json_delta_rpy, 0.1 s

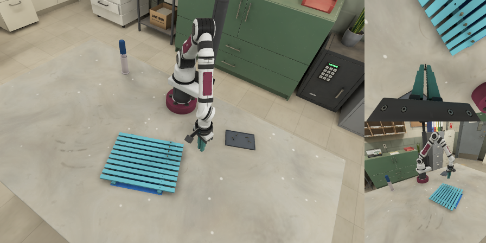R 240 255 69, -9 4 -99, -33 -94 -1, 6. Camera 809 435 902, -59 -30 -75, -54 84 9

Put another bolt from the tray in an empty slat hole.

{"arm": {"position": {"x": 16.1, "y": -12.3, "z": 0.9}, "rotation": {"roll": 2.0, "pitch": 3.7, "yaw": -6.9}, "grip": 0.00}}
